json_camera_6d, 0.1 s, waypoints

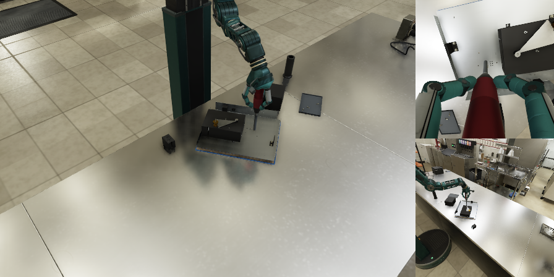R 193 -134 1252, 3 72 69, -58 -55 60, 28, tips 0 -23 152, 20 12 151, -19 11 152. Base. Camera 932, 0 -72 -69
{"arm": {"position": [0.193, -0.134, 1.252], "rotation": [-0.818, 0.413, -0.401, -0.575, -0.553, 0.603], "gripper": 0.028, "thumb": [0.000, -0.023, 0.152], "index": [0.020, 0.012, 0.151], "middle": [-0.019, 0.011, 0.152]}, "base": [0.000, 0.000, 0.000]}

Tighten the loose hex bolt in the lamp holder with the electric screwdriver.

{"arm": {"position": [0.193, -0.130, 1.257], "rotation": [-0.818, 0.417, -0.396, -0.574, -0.553, 0.603], "gripper": 0.014, "thumb": [0.002, 0.002, 0.139], "index": [-0.016, -0.001, 0.129], "middle": [0.012, 0.004, 0.134]}, "base": [0.000, 0.000, 0.001]}
